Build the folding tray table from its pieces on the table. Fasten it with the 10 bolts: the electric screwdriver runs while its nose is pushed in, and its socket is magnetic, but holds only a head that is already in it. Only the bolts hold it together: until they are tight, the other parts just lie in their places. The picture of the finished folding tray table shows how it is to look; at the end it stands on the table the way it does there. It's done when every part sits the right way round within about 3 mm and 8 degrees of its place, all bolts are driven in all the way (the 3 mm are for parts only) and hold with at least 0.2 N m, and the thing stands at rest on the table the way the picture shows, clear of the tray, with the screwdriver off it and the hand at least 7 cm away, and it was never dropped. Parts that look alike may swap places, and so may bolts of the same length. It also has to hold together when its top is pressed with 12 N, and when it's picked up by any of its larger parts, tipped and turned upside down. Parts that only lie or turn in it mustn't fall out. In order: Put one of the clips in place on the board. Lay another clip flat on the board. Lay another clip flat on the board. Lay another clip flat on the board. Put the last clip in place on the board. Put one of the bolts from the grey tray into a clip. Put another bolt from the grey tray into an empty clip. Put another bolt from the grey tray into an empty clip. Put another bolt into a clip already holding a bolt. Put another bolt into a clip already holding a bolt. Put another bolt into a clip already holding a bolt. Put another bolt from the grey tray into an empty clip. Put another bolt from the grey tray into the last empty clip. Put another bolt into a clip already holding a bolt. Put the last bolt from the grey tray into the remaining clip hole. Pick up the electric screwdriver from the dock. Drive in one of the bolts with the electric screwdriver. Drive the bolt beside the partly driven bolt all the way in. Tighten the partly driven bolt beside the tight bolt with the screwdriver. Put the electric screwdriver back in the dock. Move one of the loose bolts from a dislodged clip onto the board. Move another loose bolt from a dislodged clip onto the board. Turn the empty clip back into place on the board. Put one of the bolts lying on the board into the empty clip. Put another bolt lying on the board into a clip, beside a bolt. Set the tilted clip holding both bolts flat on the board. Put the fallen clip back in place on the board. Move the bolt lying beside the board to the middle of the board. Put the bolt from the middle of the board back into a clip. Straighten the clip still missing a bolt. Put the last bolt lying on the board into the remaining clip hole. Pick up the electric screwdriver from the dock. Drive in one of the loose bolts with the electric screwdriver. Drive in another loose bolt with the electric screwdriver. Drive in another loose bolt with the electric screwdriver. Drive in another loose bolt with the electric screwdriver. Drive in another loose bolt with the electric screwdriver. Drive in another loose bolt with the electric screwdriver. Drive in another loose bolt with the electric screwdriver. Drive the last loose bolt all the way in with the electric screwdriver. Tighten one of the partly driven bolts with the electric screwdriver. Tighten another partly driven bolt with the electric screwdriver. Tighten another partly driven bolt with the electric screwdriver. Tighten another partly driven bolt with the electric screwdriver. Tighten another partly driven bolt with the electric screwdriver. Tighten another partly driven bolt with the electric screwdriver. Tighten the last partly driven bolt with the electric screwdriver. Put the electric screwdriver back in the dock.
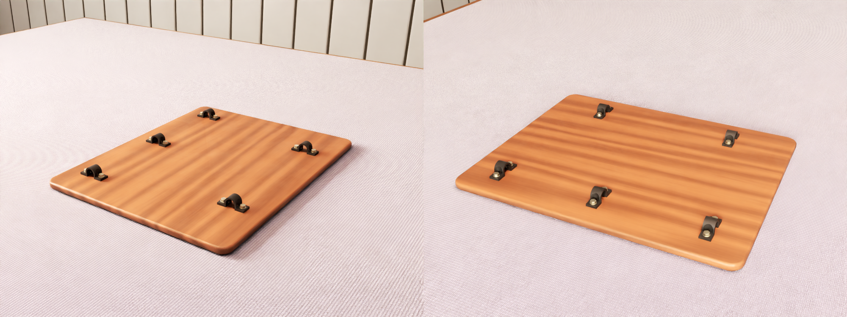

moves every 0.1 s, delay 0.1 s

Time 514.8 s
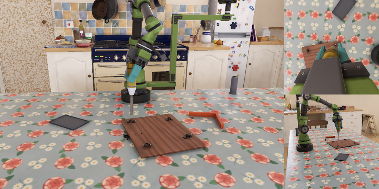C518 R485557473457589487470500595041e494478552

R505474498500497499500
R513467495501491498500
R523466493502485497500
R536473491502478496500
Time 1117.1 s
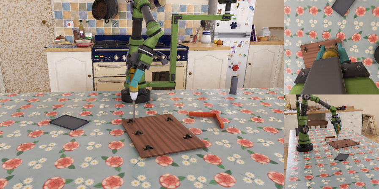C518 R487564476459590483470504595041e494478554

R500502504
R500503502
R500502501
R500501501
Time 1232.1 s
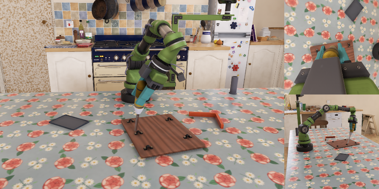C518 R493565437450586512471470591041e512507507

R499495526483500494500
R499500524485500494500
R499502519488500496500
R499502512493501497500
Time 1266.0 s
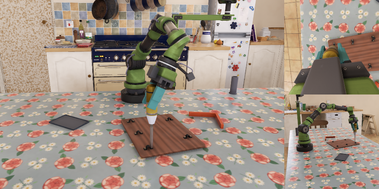C518 R503568425460590481470506595041e519505511

R496500512492500496500
R496500512492500497500
R497501512492500497500
R497501512492500497500
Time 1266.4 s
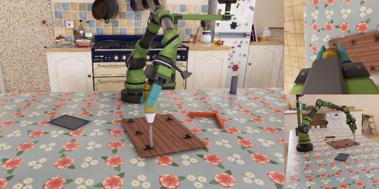C518 R501568430464588468470522593041e517495523

R497502512492500496500
R496502512492500496500
R497502512492500497500
R497502511493500497500
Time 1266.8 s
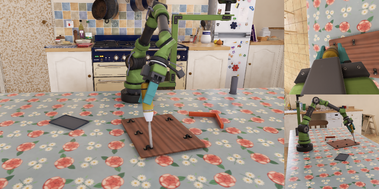C518 R500569435468584456471535589041e516489531

R498502509494500497500
R498501508496500497500
R499499505498500499500
R500498502
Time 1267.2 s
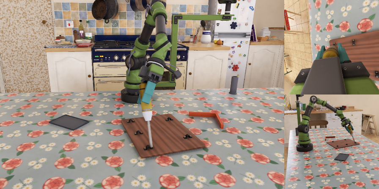C518 R499570438470581450473543586041e515487536

R500496500
R500493500
R501489499501500500500
R503485497502500501500
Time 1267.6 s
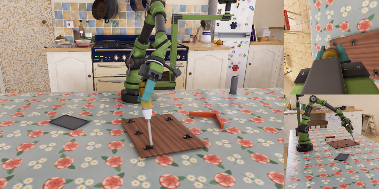C518 R499568438470582451473542587041e514486536

R512485496506500502500
R523487497509500503500
R535491500511500504500
R543493502511499504500
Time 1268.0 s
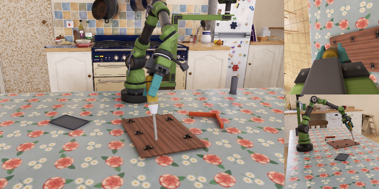C518 R508562437466586462471530591041e517489533

R548495504511499504500
R549498505511500504500
R547502504511500504500
R542504502511500504500
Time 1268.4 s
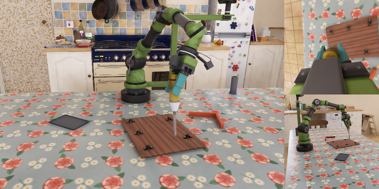C518 R528562439461589476469512594041e527499525

R530504501508500503500
R518503500505500501500
R507500499
hold
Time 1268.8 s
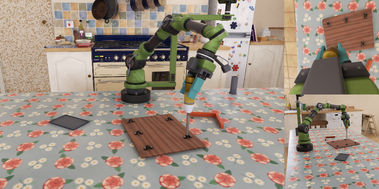C518 R537563439459590484469503595041e532507520

hold
hold
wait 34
R499500502
R498501505
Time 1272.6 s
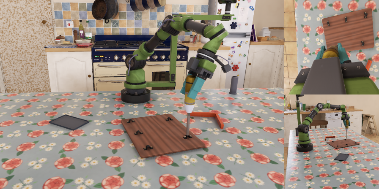C518 R537563439459590484469503595041e532506520

R498502506
R497502507
R498503505
R499504503
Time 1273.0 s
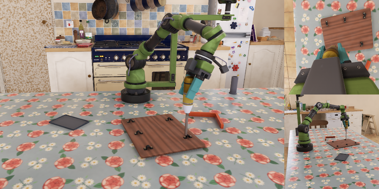C518 R536565441459590484469503595041e531504522

R499505502
R500505501
R500503500
R500503500
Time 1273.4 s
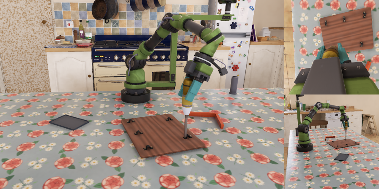C518 R536567442459590484469503595041e531504523

R500504500
R500504500
R500504500
R500505500
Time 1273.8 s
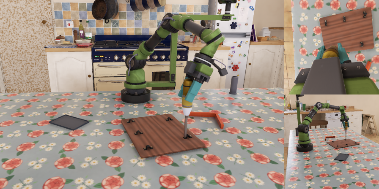C518 R536567442459590484469503595040e532504522

hold
R500504500
hold
hold
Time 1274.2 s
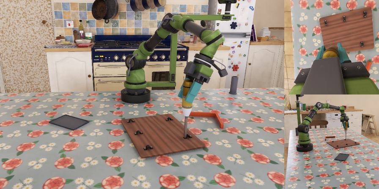C518 R536568442459590484469503595041e532504522

hold
R500504500
hold
hold
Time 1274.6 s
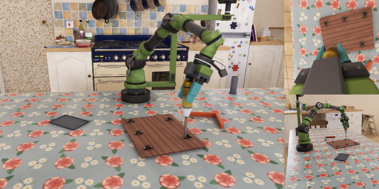C518 R536568442459590484469503595041e532504522

hold
hold
R500504500
hold
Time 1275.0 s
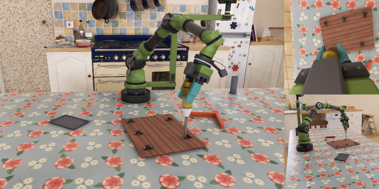C518 R536568442459590484469503595041e532504522

hold
hold
hold
hold
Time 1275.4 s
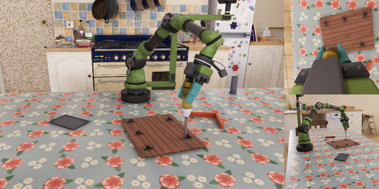C518 R536568442459590484469503595041e532504522

hold
hold
hold
hold
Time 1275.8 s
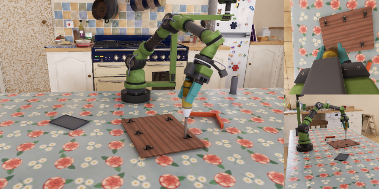C518 R536568442459590484469503595041e532504522

hold
hold
R500502500
R500501500
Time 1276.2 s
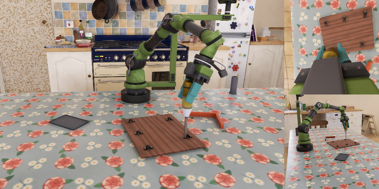C518 R536568442459590484469503595041e532504522

R500499500
R500499500
hold
R500500500
